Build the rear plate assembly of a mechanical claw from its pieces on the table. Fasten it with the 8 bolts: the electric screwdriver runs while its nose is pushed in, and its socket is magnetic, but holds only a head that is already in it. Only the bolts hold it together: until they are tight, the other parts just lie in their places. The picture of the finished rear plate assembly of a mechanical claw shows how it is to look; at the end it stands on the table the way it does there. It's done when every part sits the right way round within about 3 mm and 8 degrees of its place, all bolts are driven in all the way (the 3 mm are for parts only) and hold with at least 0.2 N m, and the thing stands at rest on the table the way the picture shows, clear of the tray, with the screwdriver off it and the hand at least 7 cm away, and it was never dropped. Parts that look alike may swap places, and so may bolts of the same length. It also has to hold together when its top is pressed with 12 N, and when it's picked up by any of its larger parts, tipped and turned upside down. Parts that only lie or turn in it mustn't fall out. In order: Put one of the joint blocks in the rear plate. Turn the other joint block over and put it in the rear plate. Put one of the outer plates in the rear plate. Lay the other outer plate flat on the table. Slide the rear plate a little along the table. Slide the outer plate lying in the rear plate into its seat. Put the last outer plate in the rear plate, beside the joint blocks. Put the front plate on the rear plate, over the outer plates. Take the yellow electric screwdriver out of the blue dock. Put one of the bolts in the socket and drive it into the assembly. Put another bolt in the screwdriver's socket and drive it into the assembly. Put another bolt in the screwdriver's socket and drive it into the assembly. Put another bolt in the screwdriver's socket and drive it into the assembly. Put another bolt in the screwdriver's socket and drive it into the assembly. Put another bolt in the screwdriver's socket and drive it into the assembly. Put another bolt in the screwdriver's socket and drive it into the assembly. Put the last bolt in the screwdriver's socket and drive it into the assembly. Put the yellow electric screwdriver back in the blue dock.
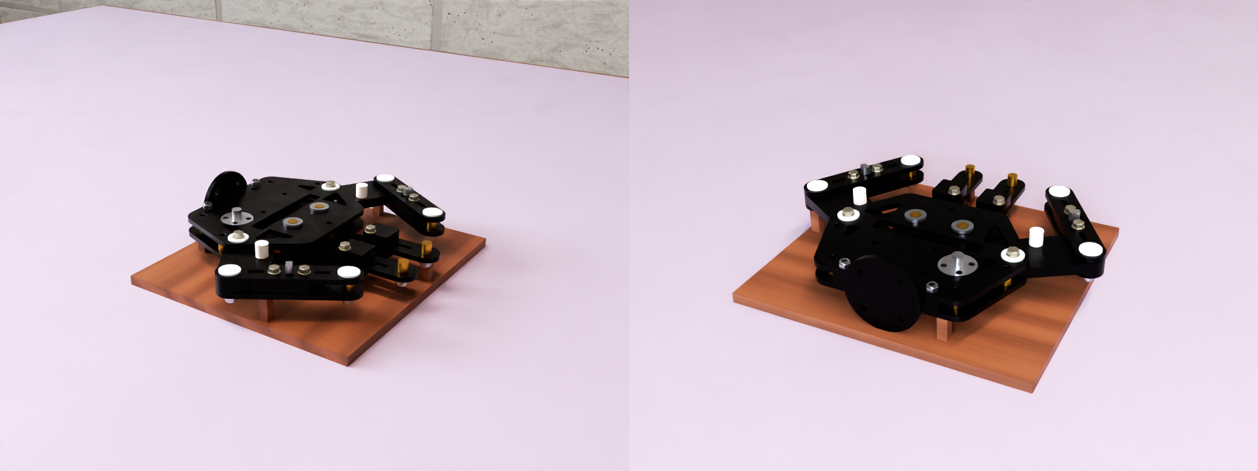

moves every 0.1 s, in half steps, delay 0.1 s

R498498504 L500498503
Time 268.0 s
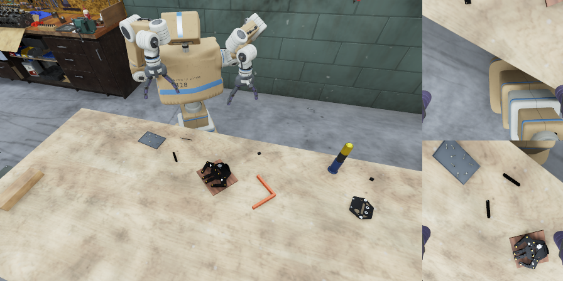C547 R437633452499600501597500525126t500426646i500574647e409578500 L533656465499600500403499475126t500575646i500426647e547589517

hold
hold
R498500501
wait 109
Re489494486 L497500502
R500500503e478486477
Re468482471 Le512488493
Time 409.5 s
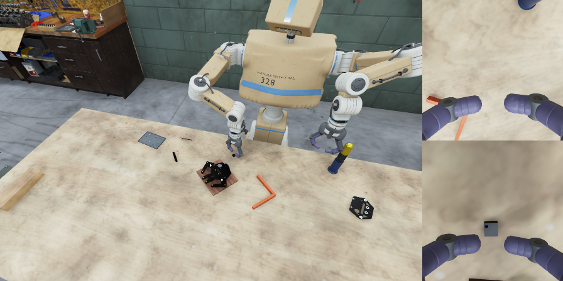C547 R522722430500600501560501420021t500481630i500519631e480627452 L608669387500600499579499439020t500519630i500482631e657582408

hold
hold
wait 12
R498492501 L499502506
R491474502 L495518514
R484452502e485464506 L488536524
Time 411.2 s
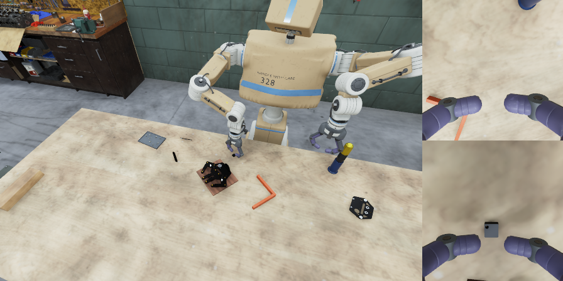C547 R522721430501600501560501420021t500481630i500519631e480626452 L607670388500600499579499439020t500519630i500482631e657583408

R476430501e480434510 L482558536
R470412500e476418515 L478574544
R463402500500500500500e476410525 L479582548500498500500e466548478
R459398498e477410532 L478582551i500499500
R455402496e482412536 L476580548
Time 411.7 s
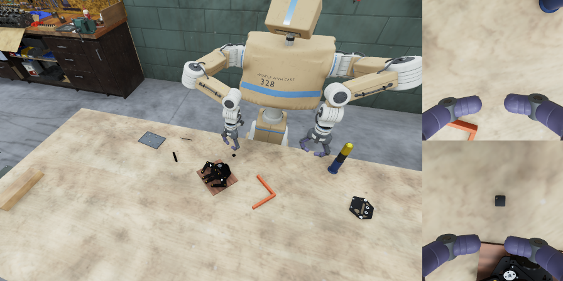C547 R514700429501600500560499420021t500481630i500519631e473605458 L602687398501600499580499440020t500519630i500482631e649594403

R450412497 L478578544
R452410496e488430541 L484556532
R453410498 L491536522
R456408498e499436538 L496516511
R462416499e509438536 L499504506
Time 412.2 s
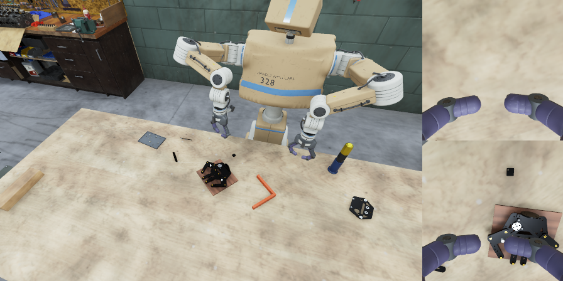C547 R501676428501600500560499420021t500481630i500519631e469587470 L598704406501600500580499440021t500519630i500481631e642604401

R472434499
R483456500
R492476499
hold
hold
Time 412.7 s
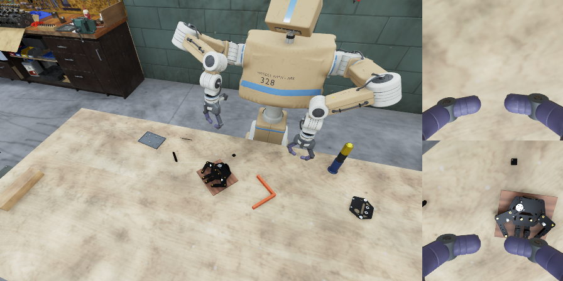C547 R495664427501600501560500420021t500481630i500519631e470580474 L597704406501600499580499440021t500519630i500481631e642604401

R502498503
hold
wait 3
B500498500
B500492500
B500481500
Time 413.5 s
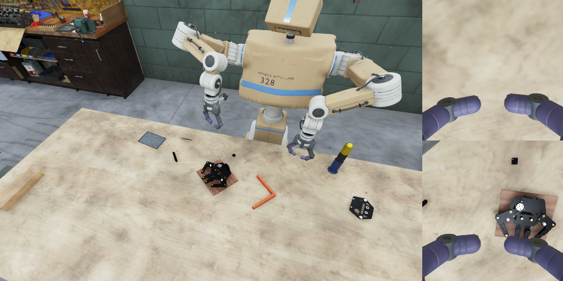C547 R495664427501600501560500420021t500481630i500519631e469580475 L597704406500600499580499440021t500519630i500481631e641604401

R496498505 B501469501
B501458501
B501450501
R500498503 B501442501
B501437501
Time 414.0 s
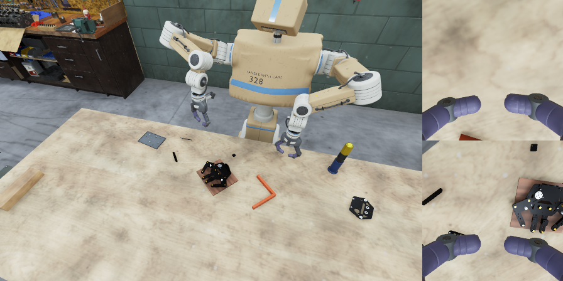C547 R475664433501600501560500420021t500481630i500519631e447580481 L578704412501600499580499440021t500519630i500481631e619604407

B501433501
B501431501
B501431501
B501435500
B500441500
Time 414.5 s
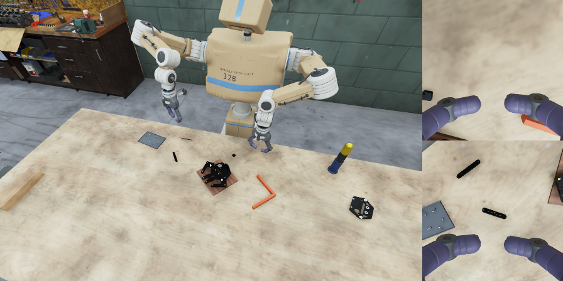C547 R445664441501600501561500421021t500481630i500519631e420580488 L548704421501600499580499440021t500519630i500481631e593604416

B500449501
B501456501
B501466500
B500478500
hold
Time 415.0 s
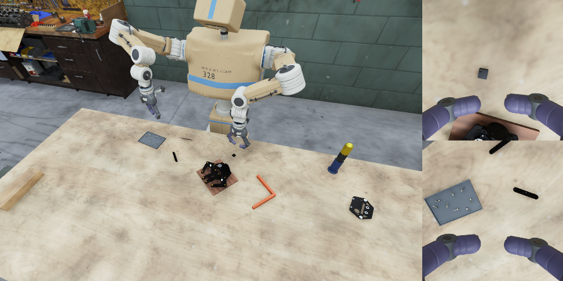C547 R421664448501600501561500421021t500481630i500519631e396580495 L523704428501600499580499441021t500519630i500481631e569604423

hold
hold
hold
hold
hold
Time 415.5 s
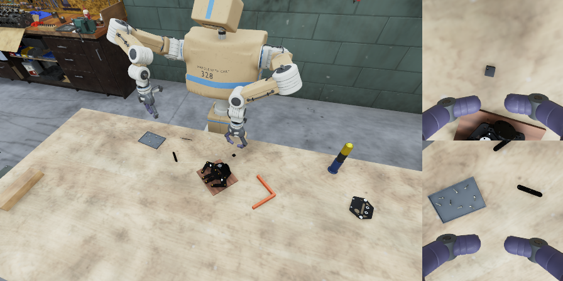C547 R419664449501600501561500421021t500481630i500519631e393580496 L521704429501600500580499441021t500519630i500481631e566604424

hold
hold
hold
hold
hold
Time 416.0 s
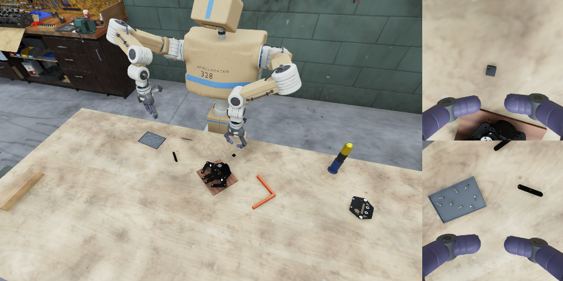C547 R419664449501600501561500421021t500481630i500519631e393580496 L521704429501600499580499441021t500519630i500481631e566604423

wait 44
L501506502500504500500
L501524504500512500500
L501546504500520500500
L498568504500528500500
L498570504498528501500
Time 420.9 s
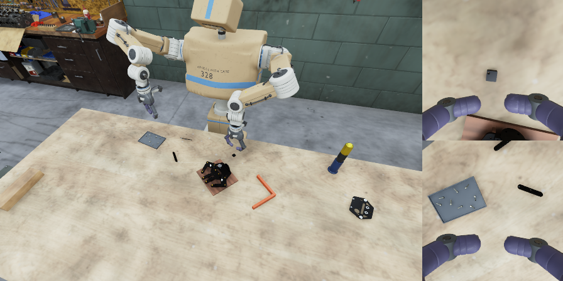C547 R419664449501600501561500421021t500481630i500519631e393580496 L521713429501600500572499430021t500519630i500481631e563610423

L498554504498522501500
L500530503498514501500
L502512503498508501500
hold
hold
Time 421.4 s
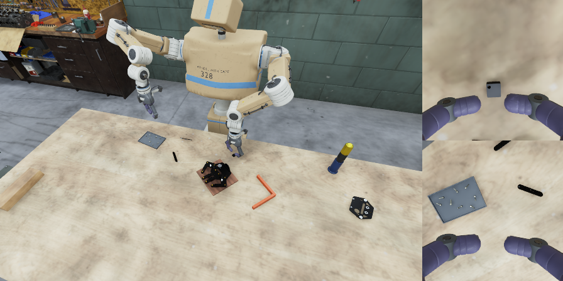C547 R419664449501600501561500421021t500481630i500519631e393580496 L520722430500600499563499422021t500519630i500481631e562616423

L501498502
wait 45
L501506502
L501518502
L504526502
L506522501500500500500e507530500
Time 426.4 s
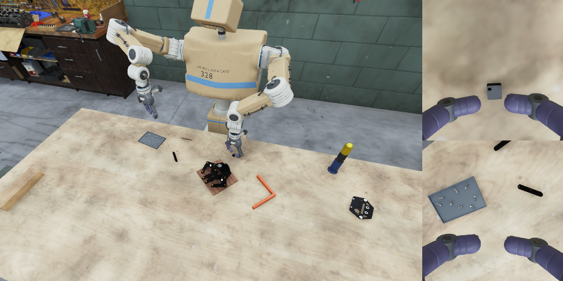C547 R419664449501600501561500421021t500481630i500519631e393580496 L520725430500600499563499422021t500519630i500481631e561619423

L506514501
hold
L501500502
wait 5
Lt500499500i500501500
L501498502t500498499i500503499
L501496502t500496498i500506497
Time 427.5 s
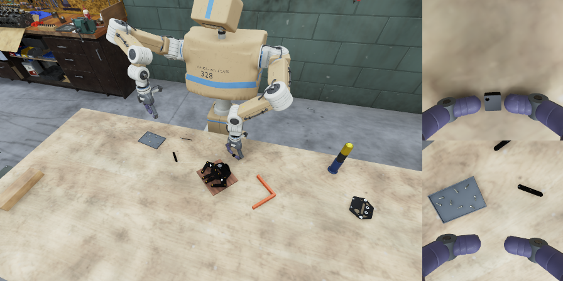C547 R419664449501600501561500421021t500481630i500519631e393580496 L521727430500600499563499422021t500519630i500481631e562622423

Lt500495498i500507497
hold
Li500503499
Lt500499500i500502500
Lt500499500
Lt500498500i500503500
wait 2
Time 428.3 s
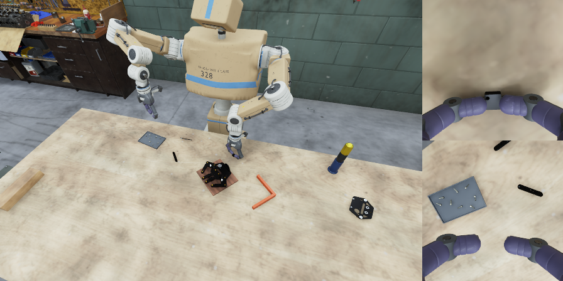C547 R419664449501600501561500421021t500481630i500519631e393580496 L521727430500600499563499422010t500514629i500487629e562622423

Li500504499
Lt500497499
hold
hold
hold
Li500505498
Lt500496499i500506498
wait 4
L501498502
L501496502
L501492502i500507497
L504486502t500496498
L504482502t500495498
L501480502
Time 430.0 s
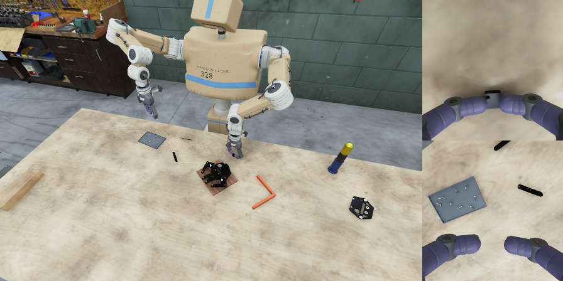C547 R419664449501600501561500421021t500481630i500519631e393580496 L521725430500600499563499422010t500514630i500487630e562621423

L501482502
L501486502t500495497
L502490503
hold
hold
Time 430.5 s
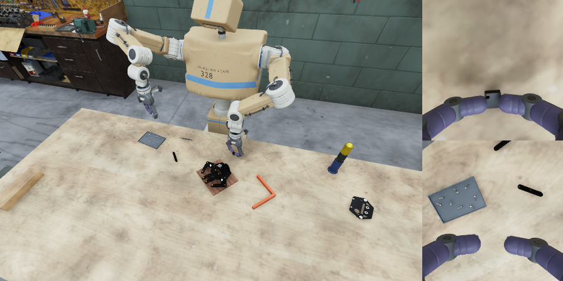C547 R419664449501600501561500421021t500481630i500519631e393580496 L521722430500600499563499422010t500514630i500487630e563618422

hold
hold
hold
hold
hold
hold
hold
hold
hold
hold
L503498500
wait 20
L501494502
L502478496
L506456488
L512438476
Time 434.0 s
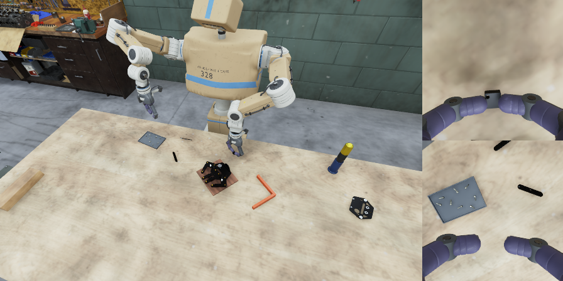C547 R419664449501600501561500421021t500481630i500519631e393580496 L521720429500600499563499422010t500514630i500487630e564617422

L514430465503502500500
L520438447502504499500
L527452432500506500500
L532472423500506500500
L536488418500506500500
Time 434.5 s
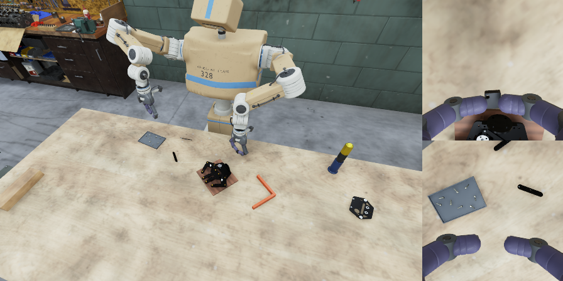C547 R419664449501600501561500421021t500481630i500519631e393580496 L526705416500600500560500420010t500513630i500487630e573606422

L536496415500508500500e504496502
L533496420499508498500
L532494419499508498500e493516498
L531494422497508500500
L536498421497508500500e482530496
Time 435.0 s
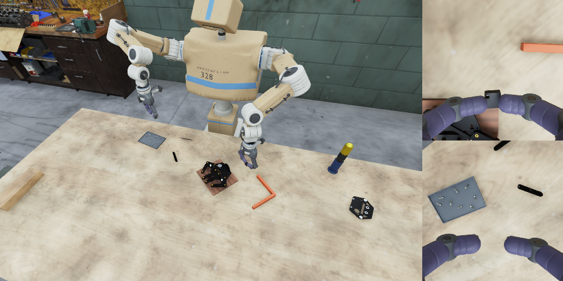C547 R419664449501600501561500421021t500481630i500519631e393581496 L534704396500600500555500417009t500513630i500487630e574606423

L534500425499508498500
L527500440
L518498457497504500500e466530501
L509496478
hold
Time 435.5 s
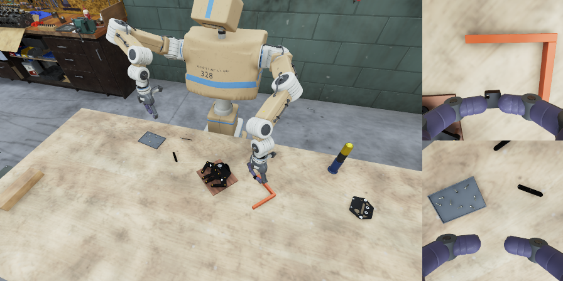C547 R419664449501600501561500421021t500481630i500519631e393580496 L541704377500600500550500414009t500513630i500487630e567613422

hold
hold
hold
hold
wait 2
B500499500
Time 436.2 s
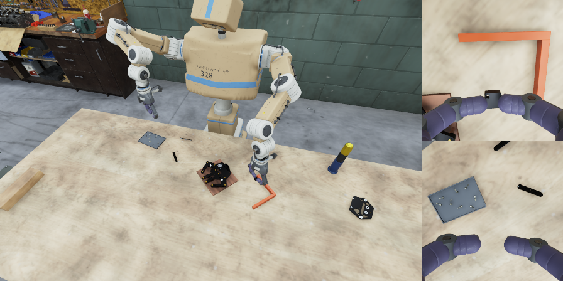C547 R419664449501600501561500421021t500481630i500519631e393580496 L541704377500600499550499413009t500513630i500487630e567614422

B500492500
B500480500
B500467500
B500455499
B500445499
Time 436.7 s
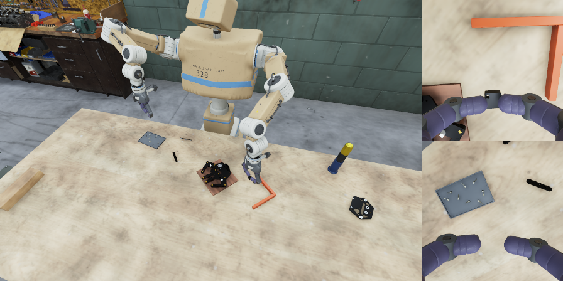C547 R407664453501600501561500421021t500481630i500519631e381580500 L529704380500600500550499413009t500513630i500487630e555613426

L501496504 B499438500
B499435500
B500436499
B500440499
B500446499
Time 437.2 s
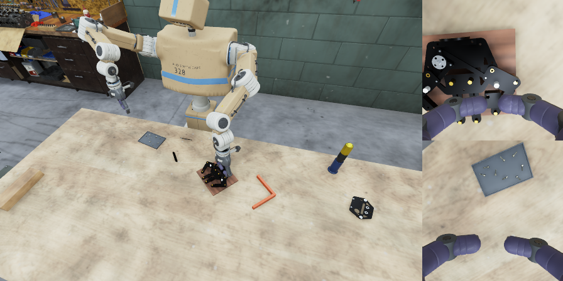C547 R375664463501600501561500421021t500481630i500519631e350580509 L497704390501600499550499413009t500513630i500487630e524614435

B499456499
B499467500
B500482500
hold
hold
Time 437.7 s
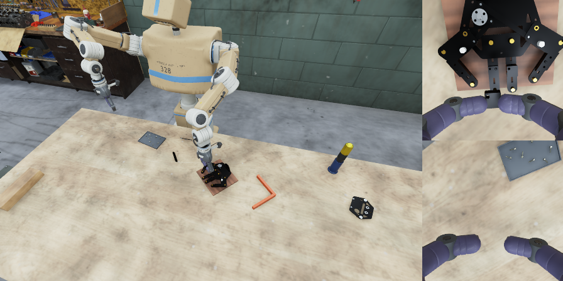C547 R361664467501600501561500420021t500481630i500519631e336580513 L484704394501600499550499413009t500513630i500487630e510614439

hold
hold
hold
hold
hold
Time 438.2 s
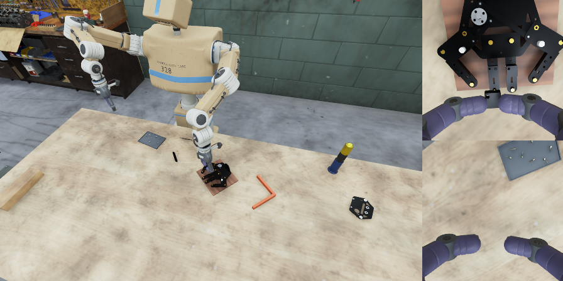C547 R361664467501600501561500420021t500481630i500519631e336580514 L484704394501600499550499413009t500513630i500487630e510613440

hold
hold
hold
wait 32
L504510505
L505526506
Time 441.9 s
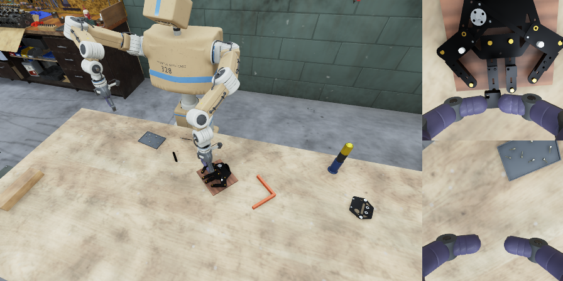C547 R362664467501600501561500420021t500481630i500519631e336580514 L484704394500600499550499413009t500513630i500487630e510614439

L506542508
L506550508
L505544506
L504534505
L505516504
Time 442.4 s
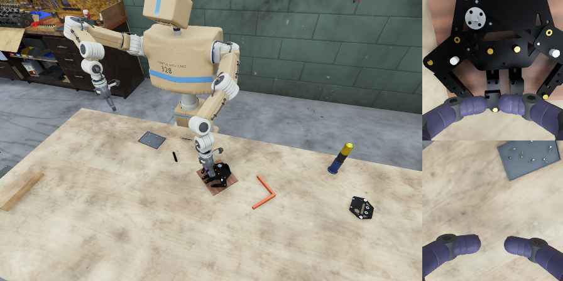C547 R362664467501600501561500420021t500481630i500519631e336580514 L485716395501600500550500413009t500513630i500487630e509622440

L504504505
L502498503498500501500
hold
hold
hold
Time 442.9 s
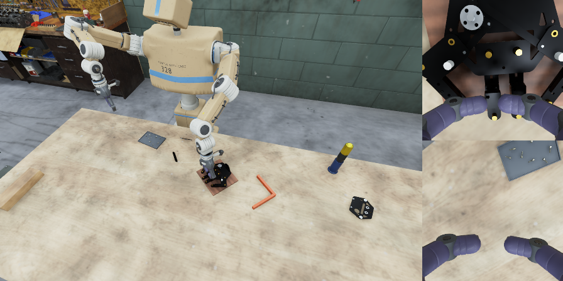C547 R362664467501600501561500420021t500481630i500519631e336580514 L485717395500600499550499413009t500513630i500487630e510622440

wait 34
L501502504
L501506504
L501508504
L502506503
L502502503
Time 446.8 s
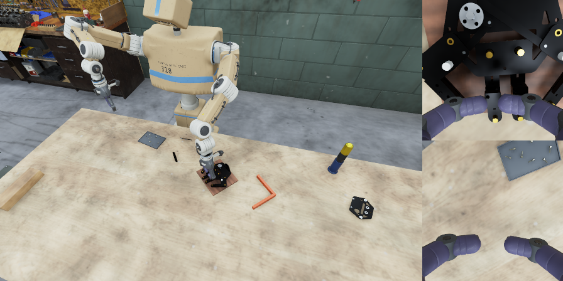C547 R362664467501600501561500420021t500481630i500519631e336580514 L485719395500600499550499413009t500513630i500487630e509624440

L502500503
L501500504
hold
L502498503
L504498505
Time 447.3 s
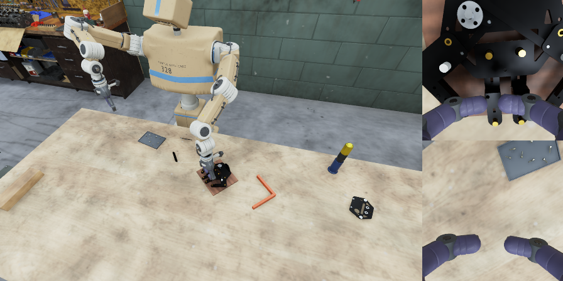C547 R362664467501600501561500420021t500481630i500519631e336580514 L485720395500600499550499413009t500513630i500487630e508625440

hold
hold
hold
L502498506
hold
L501498504
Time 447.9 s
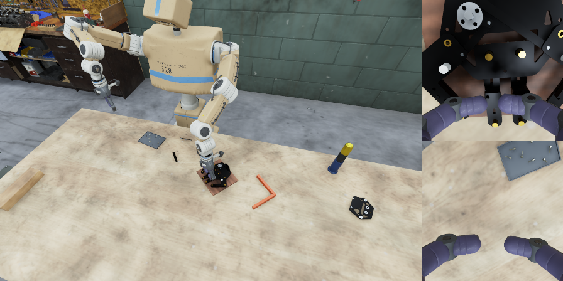C547 R362664467501600501561500420021t500481630i500519631e336580514 L485720395500600499550499413009t500513630i500487630e509625440

hold
L501498504
hold
Lt500495497
hold
hold
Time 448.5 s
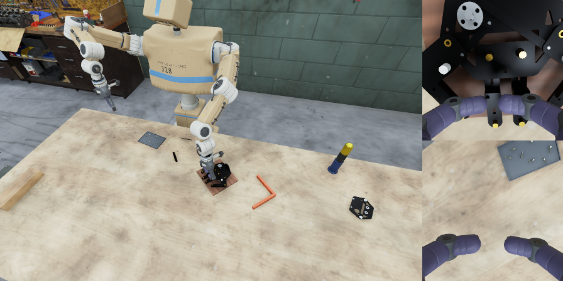C547 R362664467501600501561500420021t500481630i500519631e336580514 L485720395500600499550499413009t500513630i500487630e509625440

hold
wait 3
Lt500497498i500505498
Lt500499499i500501499
Lt500501500i500499500
Lt500503500i500497500
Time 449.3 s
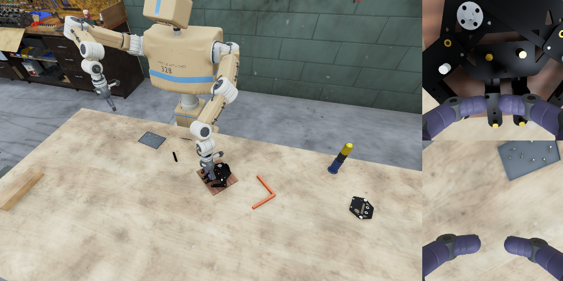C547 R362664467501600501561500420021t500481630i500519631e336580514 L485720395500600499550499413010t500513630i500487630e509625440

L500496507t500503500
L502494506
L502490503t500503500i500498500
L502478503
L502468503t500502500i500498500
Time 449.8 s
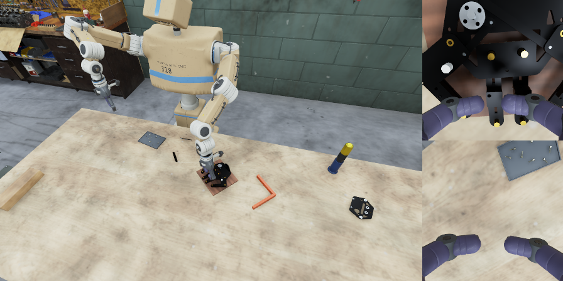C547 R362664467501600501561500420021t500481630i500519631e336580514 L485720395500600499550499413016t500517630i500484630e509624440

L502464503i500498500
L504470505
L504482505
hold
hold
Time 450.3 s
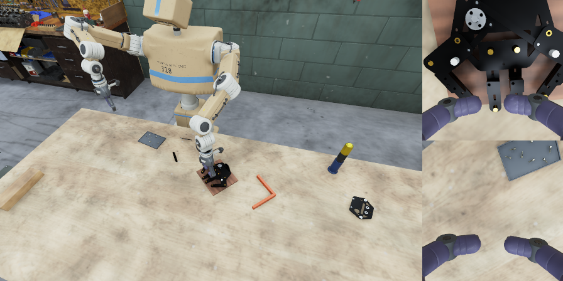C547 R362664467501600501561500420021t500481630i500519631e336580514 L485713395500600499550499413020t500519630i500482630e511619439

hold
hold
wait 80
L501488512
L496470525e516488498
L489458546500504500500
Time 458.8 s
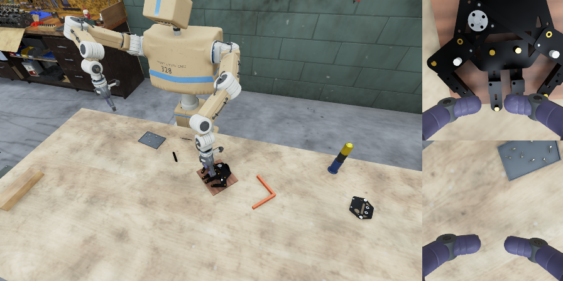C547 R362664467501600501561500420021t500481630i500519631e336579514 L484711397500600499550499413020t500519630i500482630e514618439

L483458570502512499500
L478468591502520499500
L476480601500524500500
L475492606501528502500e517488502
Re504508499 L472498606503530500500
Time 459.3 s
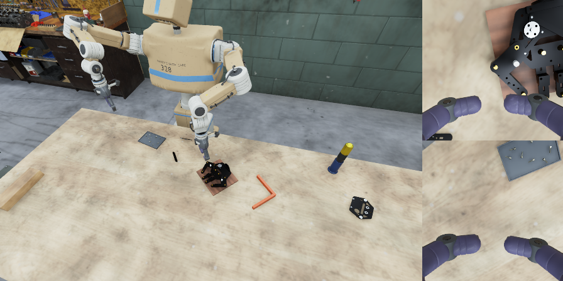C547 R362664467501600501561500420021t500481630i500519631e336578513 L479704419500600498533498406020t500519630i500482630e524612439

L469498608503530500500t500501500e487498500
Re507512502 L469498608502530499500e473488500
L468492604503530500500e458474501
L473498608504530499500
L475492586503524500500
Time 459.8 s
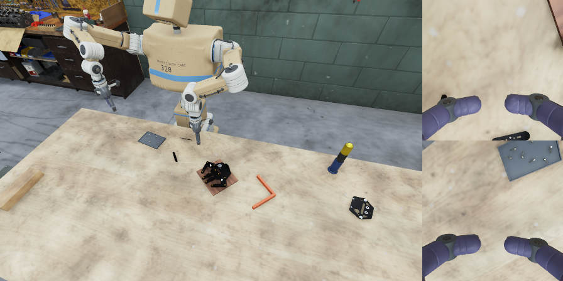C547 R362664467501600501561500420021t500481630i500519631e336580513 L471704444500600498509498400021t500519630i500482630e519610439

L482498569502518499500
L488498541502510499500
L496498518
L501498504501502502500
L501498502
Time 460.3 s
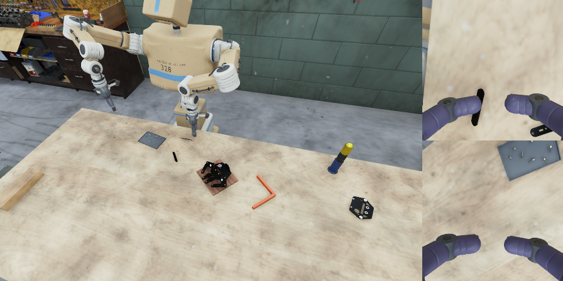C547 R362664467501600501561500420021t500481630i500519631e336579513 L467704457500600499498499400021t500520630i500482630e512609440

hold
hold
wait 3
B499495500
B497483500
B495469500
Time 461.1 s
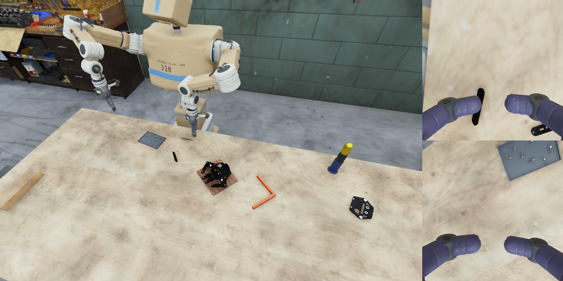C547 R361664467501600501561500420021t500481630i500519631e333579515 L466704457499600499498499400021t500520630i500482630e509609441

B494462500
B494464500
B496475500
hold
hold
